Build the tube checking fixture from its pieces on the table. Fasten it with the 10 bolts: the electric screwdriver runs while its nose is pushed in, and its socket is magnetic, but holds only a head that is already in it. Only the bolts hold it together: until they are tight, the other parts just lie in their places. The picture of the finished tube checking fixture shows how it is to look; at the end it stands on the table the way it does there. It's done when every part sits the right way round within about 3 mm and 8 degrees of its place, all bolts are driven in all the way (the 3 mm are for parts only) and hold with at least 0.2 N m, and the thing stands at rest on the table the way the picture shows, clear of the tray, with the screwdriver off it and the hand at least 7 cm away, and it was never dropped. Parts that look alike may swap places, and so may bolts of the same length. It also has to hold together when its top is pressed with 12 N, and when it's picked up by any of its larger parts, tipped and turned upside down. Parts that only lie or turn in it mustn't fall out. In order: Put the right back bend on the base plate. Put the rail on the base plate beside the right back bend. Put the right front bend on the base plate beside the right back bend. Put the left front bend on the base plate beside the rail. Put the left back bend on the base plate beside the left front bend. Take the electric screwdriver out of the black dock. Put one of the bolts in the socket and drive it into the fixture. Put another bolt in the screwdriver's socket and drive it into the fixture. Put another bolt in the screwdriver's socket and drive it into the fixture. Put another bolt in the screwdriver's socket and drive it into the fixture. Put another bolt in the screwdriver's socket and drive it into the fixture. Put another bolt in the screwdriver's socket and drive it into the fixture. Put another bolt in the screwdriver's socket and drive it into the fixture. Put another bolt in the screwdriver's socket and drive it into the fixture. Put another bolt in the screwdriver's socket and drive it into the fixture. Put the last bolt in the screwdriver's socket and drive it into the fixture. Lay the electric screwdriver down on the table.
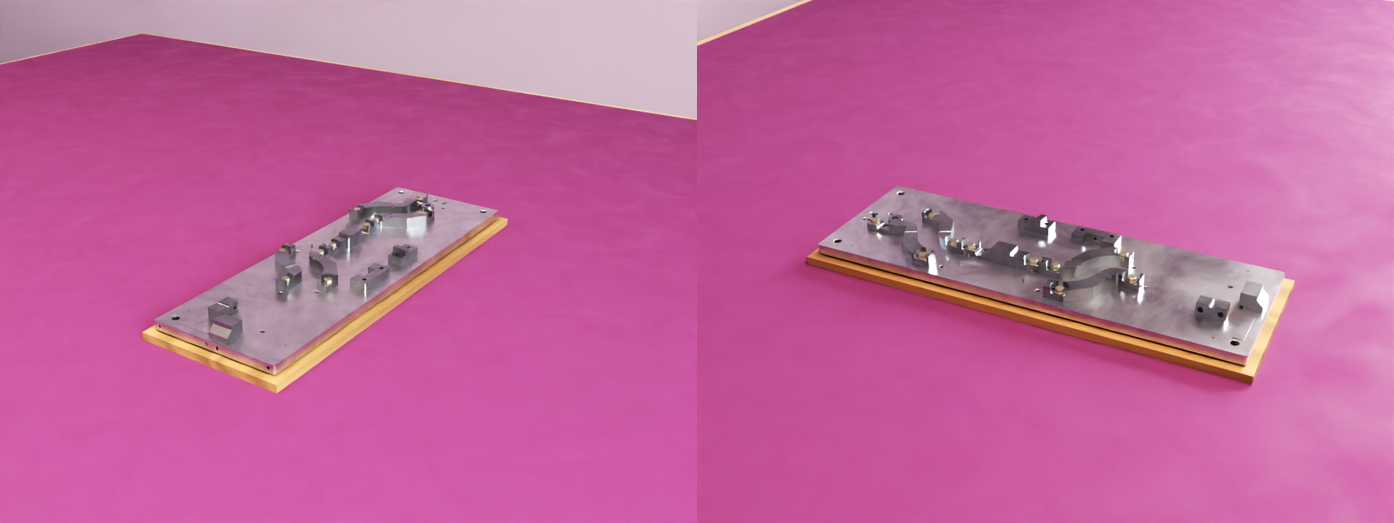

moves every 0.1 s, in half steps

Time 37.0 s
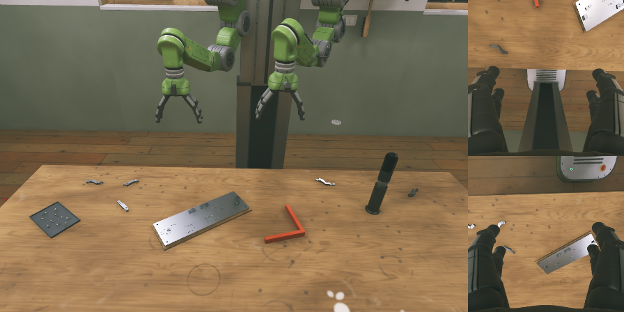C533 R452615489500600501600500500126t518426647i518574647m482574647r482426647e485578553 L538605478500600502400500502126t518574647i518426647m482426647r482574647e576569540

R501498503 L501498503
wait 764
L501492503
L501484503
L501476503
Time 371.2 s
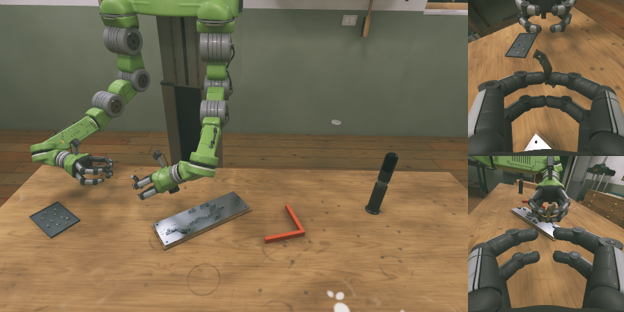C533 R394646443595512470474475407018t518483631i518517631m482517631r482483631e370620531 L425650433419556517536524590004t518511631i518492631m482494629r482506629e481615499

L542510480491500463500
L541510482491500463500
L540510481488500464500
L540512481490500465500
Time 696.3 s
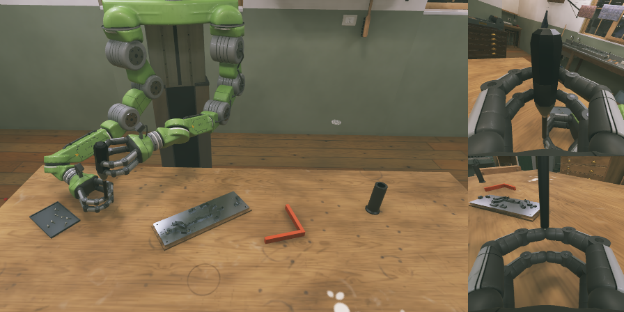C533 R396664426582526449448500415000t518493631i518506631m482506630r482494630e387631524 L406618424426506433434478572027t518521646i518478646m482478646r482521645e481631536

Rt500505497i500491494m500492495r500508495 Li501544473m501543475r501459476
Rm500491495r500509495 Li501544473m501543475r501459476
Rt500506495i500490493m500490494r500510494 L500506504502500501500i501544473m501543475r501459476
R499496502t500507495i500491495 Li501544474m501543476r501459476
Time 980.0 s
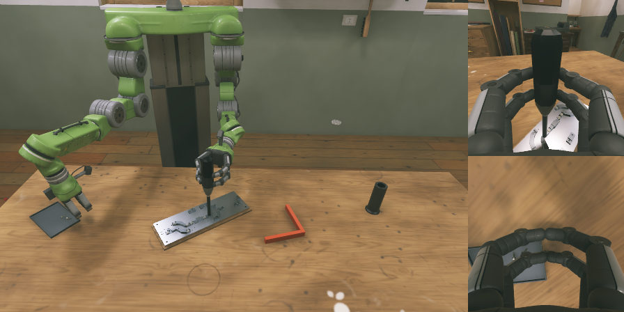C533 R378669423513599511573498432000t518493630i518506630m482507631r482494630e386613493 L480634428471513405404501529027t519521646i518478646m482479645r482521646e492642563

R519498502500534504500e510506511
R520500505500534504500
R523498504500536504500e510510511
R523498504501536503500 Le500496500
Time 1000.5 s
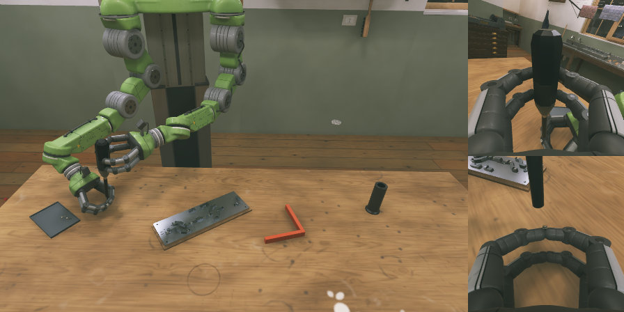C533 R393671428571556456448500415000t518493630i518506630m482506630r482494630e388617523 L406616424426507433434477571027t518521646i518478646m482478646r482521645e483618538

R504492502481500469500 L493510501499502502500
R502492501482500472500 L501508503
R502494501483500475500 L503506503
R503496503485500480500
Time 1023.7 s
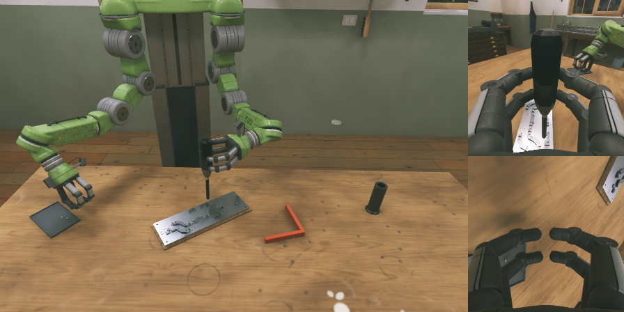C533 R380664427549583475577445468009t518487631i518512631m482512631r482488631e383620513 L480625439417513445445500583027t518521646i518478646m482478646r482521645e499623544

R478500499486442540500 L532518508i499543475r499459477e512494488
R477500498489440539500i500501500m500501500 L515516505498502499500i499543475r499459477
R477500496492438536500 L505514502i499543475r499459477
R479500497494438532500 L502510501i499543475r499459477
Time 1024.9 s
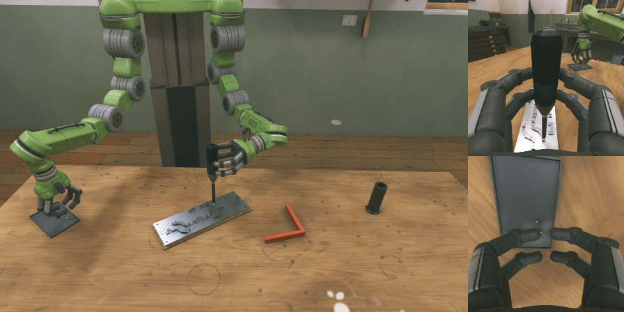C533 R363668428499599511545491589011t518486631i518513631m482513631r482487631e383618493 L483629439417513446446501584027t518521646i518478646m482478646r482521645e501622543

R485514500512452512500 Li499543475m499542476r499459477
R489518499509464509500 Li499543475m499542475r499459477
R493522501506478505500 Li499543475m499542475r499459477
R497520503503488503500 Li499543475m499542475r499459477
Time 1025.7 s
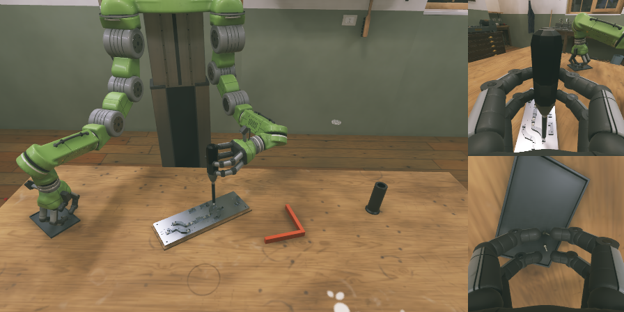C533 R360675428490598516523487596011t518486631i518513631m482513631r482487631e384621490 L483629439417513446446501584027t518521646i518478646m482478645r482521645e501622543

Li499543475m499542475r499459477
Li499543475m499542475r499459477
Li499543475m499542475r499459477
Li499543475m499542475r499459477
Li499543475m499542475r499459477
Li499543475m499542475r499459477
Lt501470485i499543475m499542475r499459477
Li499543475m499542475r499459477
Li499543475m499542475r499459477
Lt500470485i499543475m499542476r499459477
Li499543475m499542476r499459477
Li499543475m499542476r499459477
Li499543475m499542475r499459477
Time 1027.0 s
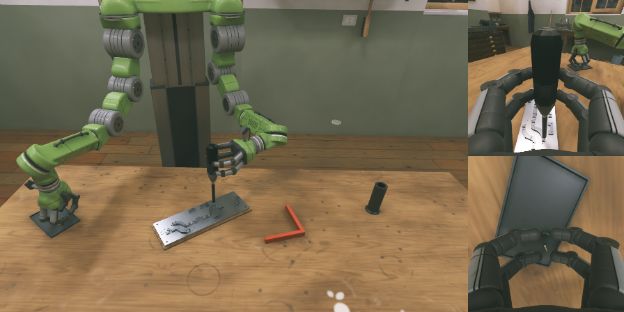C533 R360675428490598516523487596011t518486631i518513631m482513631r482487631e384621490 L483629439417513446446501584027t519521646i518478646m482478645r482521646e501622543

Li499543475m499542475r499459477
Li499543475m499542475r499459477
Li499543475m499542475r499459477
Li499543475m499542476r499459477
Li499543475r499459477
Li499543475m499542475r499459477
Li499543475m499542475r499459477
Li499543475m499542475r499459477
Li499543475m499542475r499459477
Li499543475m499542475r499459477
Li499543475r499459477
Li499543475r499459477
Li499543475r499459477
Li499543475r499459477
Li499543475r499459477
Li499543475r499459477
Li499543475r499459477
Li499543475r499459477
Li499543475r499459477
Li499543475r499459477
Li499543475r499459477
Li499543475r499459477
Lr499459477
Lr499459477
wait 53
R499500502500498500500t500501500i500499500m500499500r500501500
R499502502500496500500 L501500503
R497506501500494500500 L499504502
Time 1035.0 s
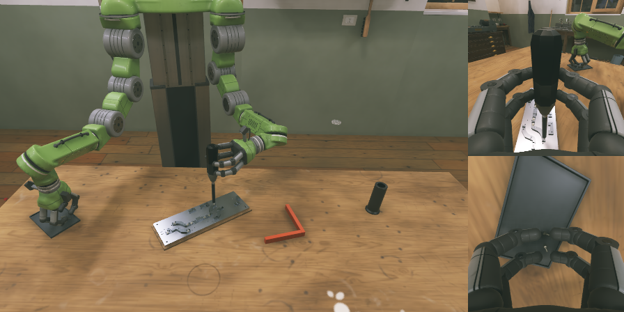C533 R360676428489598516521486597010t518487631i518513631m482513631r482487631e384621490 L483630439417513446446501584027t519521646i518478646m482478645r482521646e501623543

R497508503500492500500 L499508502i500544474
R498508504 L501508503
R500506504 L501508503
R501504503 L501506503
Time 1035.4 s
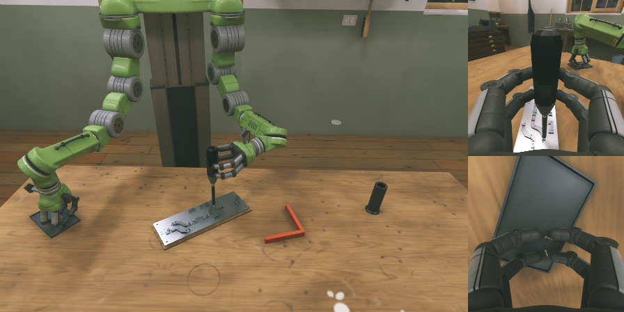C533 R359678428489598516518486597009t518487631i518512631m482512631r482487631e384622490 L483632439417513446446501584027t519521646i518478646m482478645r482521646e501623543

L501504503
hold
hold
Rt500501500i500498500m500498500r500501501
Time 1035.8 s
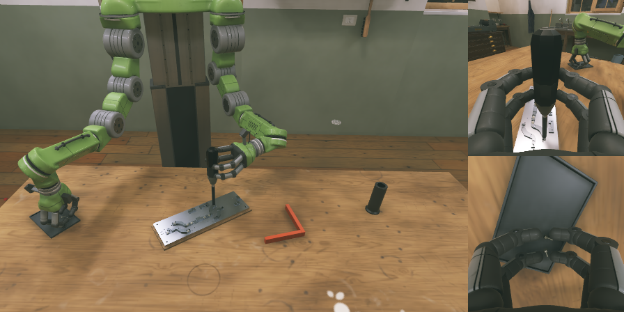C533 R359678428489598516518486597009t518487631i518512631m482512631r482488630e384622490 L483632439417513446446501584027t519521646i518478646m482478645r482521646e501623543

Rt500505500i500495500m500495500r500504501
Rm500495500
Rt500505500i500495500m500495500r500505500
Rt500504500i500495500m500495500r500505500
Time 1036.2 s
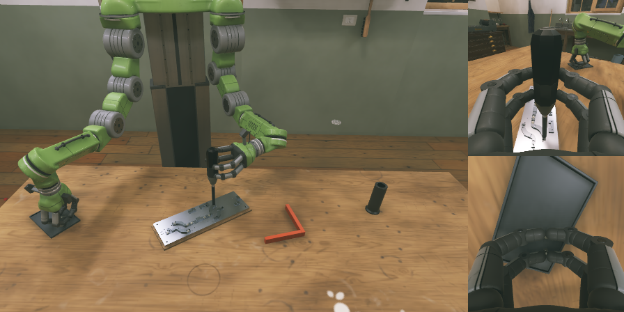C533 R359678428489598516518486597000t518493631i518507631m482507631r482493630e384622490 L483632439417513446446501584027t519521646i518478646m482478645r482521646e501623543

Rt500504500
Rt500501499i500497498m500497498r500503499
Rt500501498i500496497m500495497r500504498
Rm500495496r500504497
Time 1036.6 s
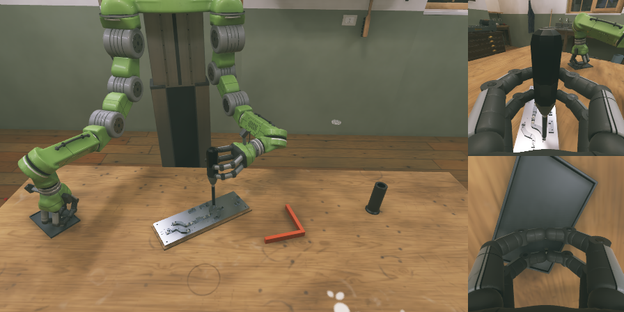C533 R359678428489598516518486597000t518493630i518506631m482507631r482493631e384622490 L483632439417513446446501584027t519521646i518478646m482478645r482521646e501623543

R499496502
R499494502
R500490500
R500484500
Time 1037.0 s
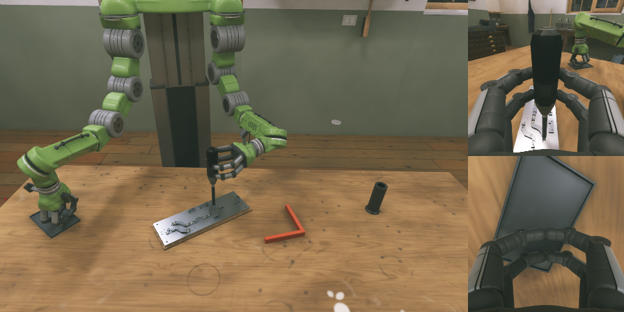C533 R359677428489598516518486597000t518493630i518506630m482507631r482493631e384622490 L483632439417513446446501584027t519521646i518478646m482478645r482521646e501623543

R502484501
R501490503
hold
hold
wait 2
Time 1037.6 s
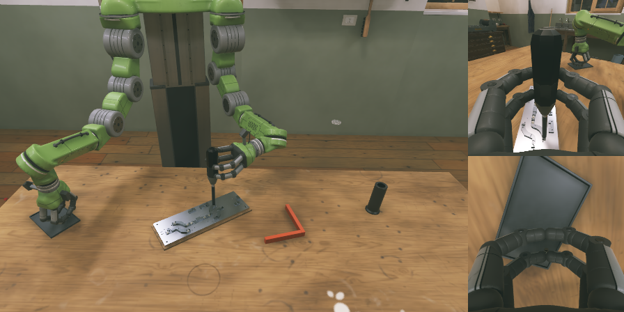C533 R359675428489598516518486597000t518493630i518506630m482507631r482493631e384621490 L483632439417513446446501584027t518521646i518478646m482478645r482521646e501623543

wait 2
Lr501459477
Lm501542475r501459477
Lm501542475r501459477
Lm501542475r501459477
Lm501542475r501459477
Lm501542475r501459477
Lm501542475r501459477
Li501544474m501542475r501459477
Li501544474m501542475r501459477
Li501544474m501542475r501459477
Li501544474m501542475r501459477
Li501544474m501542475r501459477
Li501544474m501542475r501459477
Lt499470485i501544474m501542475r501459477
Li501544474m501542475r501459477
R501494503 L499504502i501544474m501542475r501459477
R501488503 L499506502t500470485i501543474m501542475r501459477
R501484503 L502508501i501543474m501542475r501459477
R504482502499504502500 L502510501i501543474m501542475r501459477
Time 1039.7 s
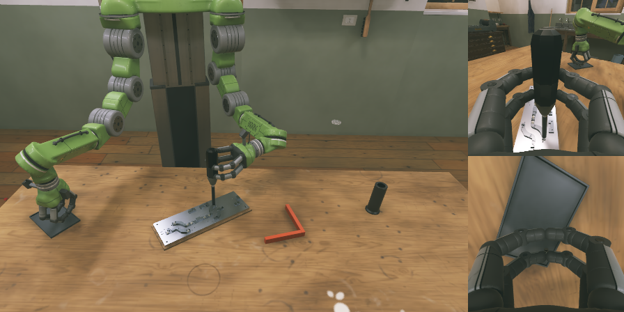C533 R359673428489598516518486597000t518493630i518506630m482507631r482493631e384620490 L483633439417513446446501584027t518521646i518478646m482478645r482521645e501623542

R506480501497510501500 L501510503i501543474m501542475r501459477
R508480502497516501500 L501510503i501543474m501542476r501459477
R508482502497522501500 Li501543474m501542476r501459477
R511484501497526503500 L501510503i501543474r501459477
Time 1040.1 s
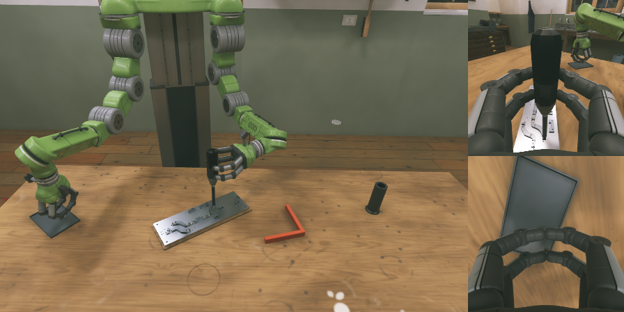C533 R361669428490598515529489595000t518493630i518506630m482507631r482493631e384618491 L483633439417512446446501584027t518521646i518478646m482478645r482521645e501624542

R513488500497530503500 Li501543474r501459477
R515494500495534502500 Li501543474r501459477
R515498500494536504500e504504506 L499510502i501543474r501459477
R516500503494536504500 Li501543474r501459477
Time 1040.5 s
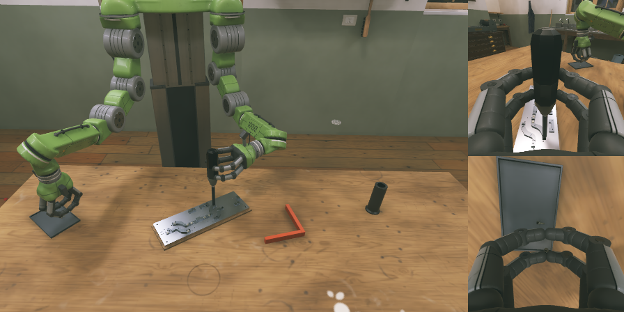C533 R364668428491599513552493585000t518493630i518506630m482507631r482493631e385618491 L483634439417512446446501584027t518521646i518478646m482478645r482521645e501624542

R516500503495538502500 Li501543474m501542476r501459477
R516498499495538502500 L501510503i501543474m501542476r501459477
R515500500497536503500 Li501543474m501542476r501459477
R517500501495536502500 Li501543474m501542476r501459477
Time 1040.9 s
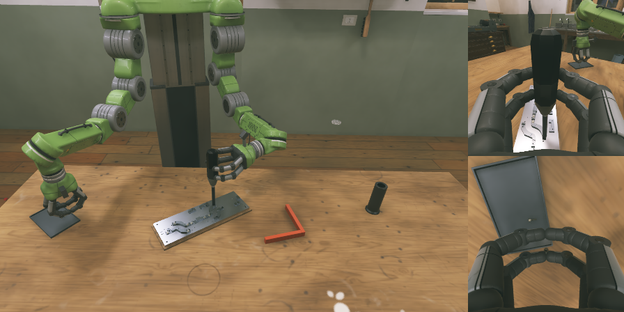C533 R368668427492599512574497567000t518493630i518506630m482507631r482493631e386617493 L483634439417512446446501584027t518521646i518478646m482478645r482521645e501624542

R517498501495536502500 Li501543474m501542476r501459477
R516498503497536503500 L501510503i501543474m501542476r501459477
R514498502495538502500 Li501543474m501542476r501459477
R514500502495538502500 L499510502i501543474m501542476r501459477
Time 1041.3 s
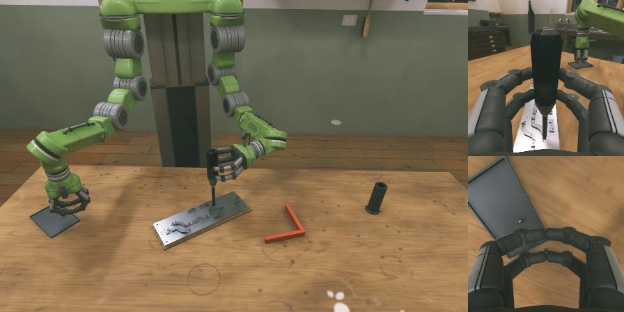C533 R372668427494599510590501544000t518493630i518506630m482507631r482493631e388617495 L483634439417512446446501584027t518521646i518478646m482478645r482521646e501624542

R514500502496536500500 Lm501542476r501459477
R515498500497536501500 L501510503i501543474m501542476r501459477
R515500500497538501500 L501510503i501543474m501542476r501459477
R516498499496538500500 Lm501542476r501459477
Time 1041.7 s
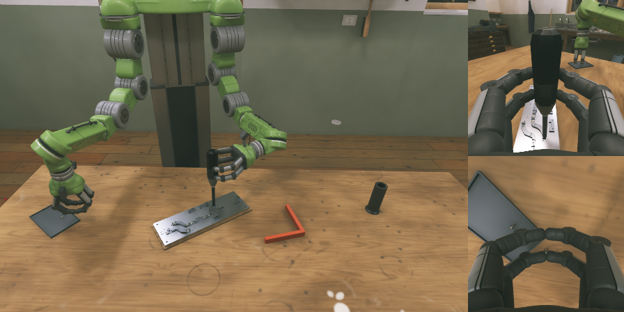C533 R375668426496600509598503517000t518493630i518506630m482507631r482493631e388616496 L483634439417512446446501584027t518521646i518478646m482478645r482521646e501624542

R517500501496536500500 L498510504m501542476r501459477
R516500503497536501500 Lm501542476r501459477
R514500502497538501500 L501510503i501543474m501542476r501459477
R515500500497538501500e504504506 Li501543474m501542476r501459477
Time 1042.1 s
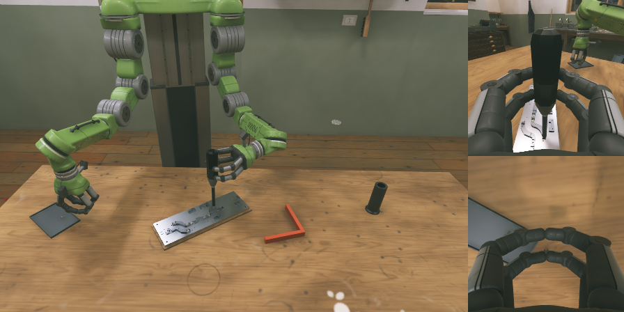C533 R378669426498600507599503489000t518493630i518506630m482507631r482493631e389615498 L483634439417512446446501584027t518521646i518478646m482478645r482521646e501624542

R517500501496536500500 L499510502i501543474m501542476r501459477e501496498
R515498500496536500500 Lm501542476r501459477
R515498500498538499500 Lm501542476r501459477
R516502503498538499500 Li501543474m501542476r501459477
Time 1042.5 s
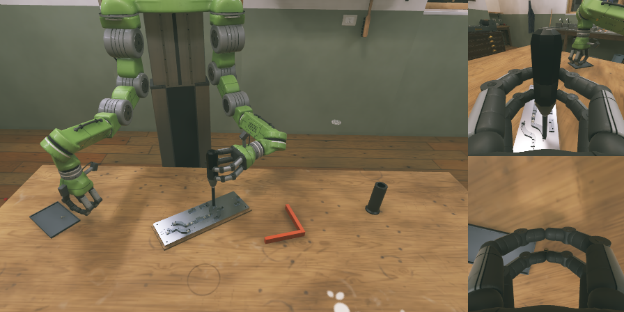C533 R381669425499600505592503461000t518493630i518506630m482507631r482493631e390614499 L483634439417512446446501584027t518521646i518478646m482478645r482521646e501624542

R515498500496536498500 Li501543474m501542476r501459477
R514498502498536499500 Li501543474m501542476r501459477
R514498502498536499500 Lt500468484i501541478m501539479r501456475
R516498503498536499500e504504506 Li501539479m501538480r501455473
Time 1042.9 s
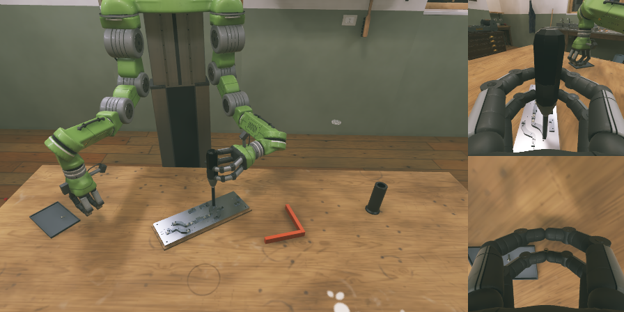C533 R384668425501600503578501437000t518493630i518506630m482507631r482493631e391613501 L483634439417513445445501584027t518522647i518480644m482480644r482523647e501624543

R516500503498538499500 L499508502501502498500i501540478r501456474
R517500501498538499500 Li501541477r501456475
R515500500498538499500 Li501542476m501540478r501457475
R514500502499536497500 Li501542476m501540478r501457475
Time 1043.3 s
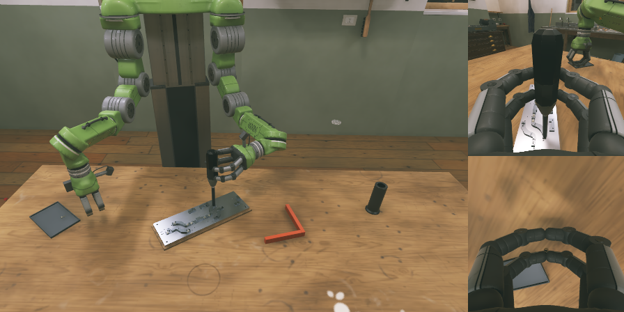C533 R387668425502600502557500418000t518493630i518506630m482507631r482493631e392613502 L483634439417513446446501584027t518522646i518479645m482479645r482522646e501624542

R514500502499536497500 Li501542476m501540478r501457475
R515498500498536499500 Li501542476m501540478r501457475
R514500502499538497500 Lm501540478r501457475
R514500502499538497500 Lm501540478r501457475
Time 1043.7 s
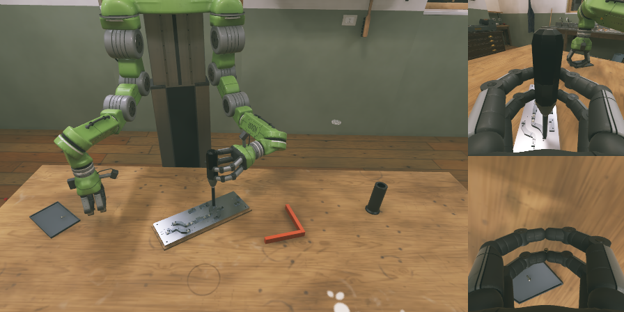C533 R390669425504600500532499405000t518493630i518506630m482507631r482493631e393612504 L483634439417513446446501584027t518522646i518479645m482479645r482522646e501624542

R515500500499536497500 Lm501540478r501457475
R515500500499536497500 Li501542477m501540478r501457475
R515500500499538497500 Li501542477m501540478r501457475
R515498500499538497500 Li501542477m501540478r501457475
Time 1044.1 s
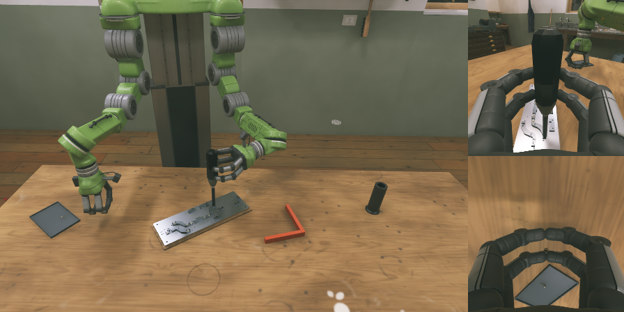C533 R392669425506600498504498400000t518493630i518506630m482507631r482493631e394611505 L483634439417513446446501584027t518522646i518479645m482479645r482522646e501624542

R517498501499536497500 Lm501540478r501457475
R516500503500536496500 Lm501540478r501457475
R515500500500536496500 Li501542476m501540478
R515502500502536496500 Li501542476m501540478
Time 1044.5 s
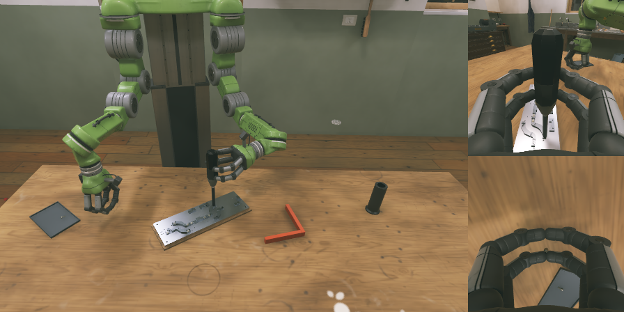C533 R395669425508600496476498403000t518493630i518506630m482507631r482493631e395610506 L483634439417513446446501584027t518521646i518479645m482479645r482522646e501624542

R514506502502534496500 Lm501540478r501457474
R512512503499530497500 Lm501540478r501457474
R510520502499524497500 Lm501540478r501457474
R508522502499520497500 Lt500468484i501542477r501457475
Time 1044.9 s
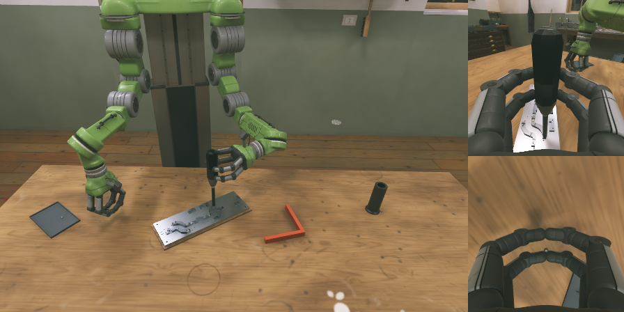C533 R398671425509599495455499411000t518493630i518506630m482507631r482493631e395611508 L483634439417513446446501584027t518521646i518479645m482479645r482522646e501624542

R506524501501514498500 Li501542477r501457475
R504526500500508500500 Li501542477r501457475
R502524501500504500500 Li501542476m501540478r501457474
R499520502 Li501542476m501540478r501457474
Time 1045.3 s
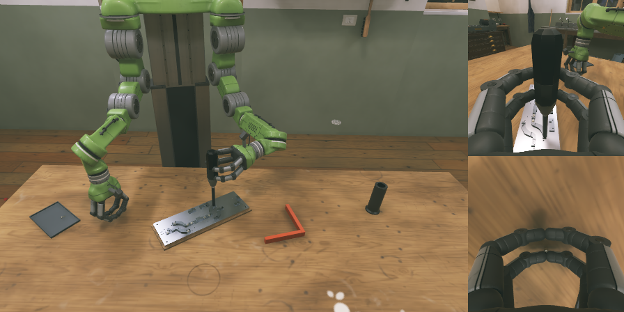C533 R398677425509599494448500415000t518493630i518506630m482507631r482493631e396613508 L483634439417513446446501584027t519521646i518479645m482479645r482522646e501624542

R500512500 Li501542476m501540478r501457474
R499508502 Li501542476m501540478r501457474
Li501542476m501540478r501457474
Li501542476m501540478r501457474
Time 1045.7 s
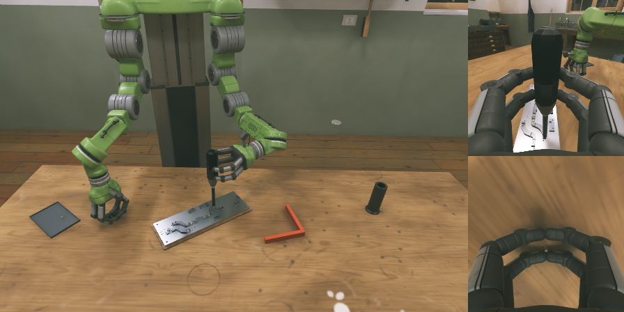C533 R398679426509599494448500415000t518493630i518506630m482507631r482493631e395613508 L483634439417513446446501584027t519521646i518479645m482479645r482522646e501624542

Rt500501499i500498498m500496497r500503498 Li501542476m501540478r501457474
R502500501t500498500i500502499m500501499r500499499 Li501542476m501540478r501457474
Rt500495500i500506500m500505499r500495500 Li501542476m501540478r501457474
Rt500494501i500507501m500507500r500494500 Li501542477m501540479
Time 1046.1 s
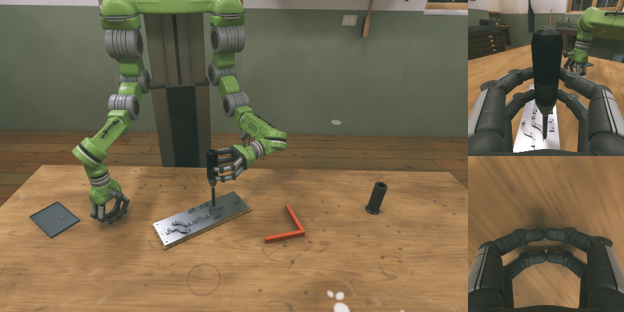C533 R398679426509599494448500415000t518491630i518507630m482508630r482492630e395613508 L483634439417513446446501584027t519521646i518479645m482479645r482522646e501624542

Ri500506501 Li501542477m501540479
Li501542476m501540478r501457474
Rt500499500 Li501542476m501540478r501457474
Li501543476m501541478r501457475
Li501543476m501541478r501457475
Li501543476m501541478r501457475
Li501543476m501541478r501457475
Li501543476m501541478r501457475
Li501543476m501541478r501457475
Li501543476m501541478r501457475
Li501543476m501541478r501457474
Li501543476m501541478r501457474
Li501543476m501540478r501457474
Li501542476m501540478r501457474
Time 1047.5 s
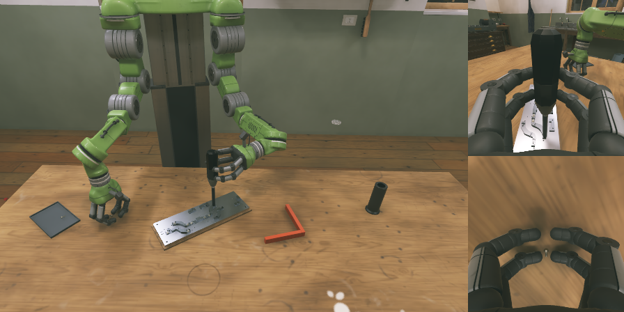C533 R398679426509599494448500415011t518486631i518513631m482514631r482487630e395613508 L483634439417513446446501584027t519521646i518478646m482479645r482521646e501624542

Li501543476m501540478r501457474
Li501543476m501541478r501457474
Li501543476m501541478r501457474
Li501542476m501540478r501457474
Li501542476m501540478r501457474
Li501542476m501540478r501457474
Li501543476m501540478r501457474
Li501543476m501540478r501457474
Li501542476m501540478r501457474
Lt499469483i501542476m501540478r501457474
Li501542476m501540478r501457474
Li501543476m501540478r501457474
Lt500469484i501543476m501541478r501457474
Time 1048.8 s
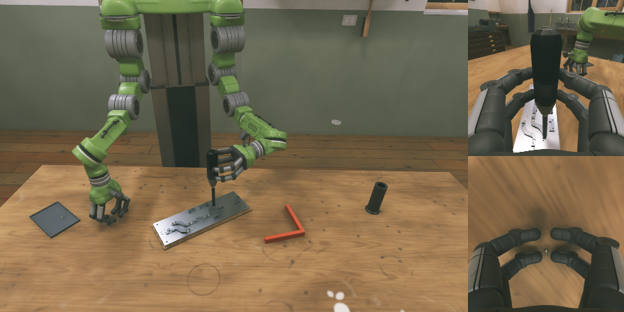C533 R398679426509599494448500415011t518486631i518513631m482514631r482487630e395613508 L483634439417513446446501584027t518521646i518478646m482478645r482521646e501624542

Li501543476m501541478r501458475
Li501543476m501541478r501458475
Li501543476m501541478r501458475
Li501543476m501541478r501458475
Li501543476m501541478r501458475
Li501543476m501541478r501458475
Li501543476m501541478r501458475
R500498500i500501500r500499500 Li501543476m501541478r501458475
R499494502 L499504502i501543476m501541478r501458475
R494492504503500503500 L500500504i501543476m501541478r501458475
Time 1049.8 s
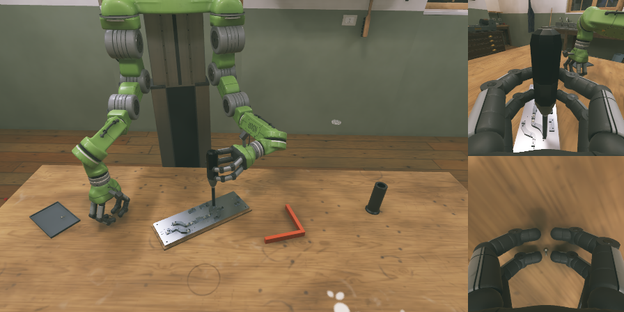C533 R398679426509599494448500415012t518486631i518514631m482514631r482486630e395613508 L483634439417513446446501584027t518520646i518478646m482478645r482521646e501624542

R483492512505500509500 L501494503i501543476m501541478r501458475
R475492517508502512500i500499500r500501500 L501488503i501543476m501541477r501458475
R471496520510502516500 L499480502i501543476m501541477r501458475
R474502519509500515500t500501500e502504496 L499472502i501543476m501542477r501458475
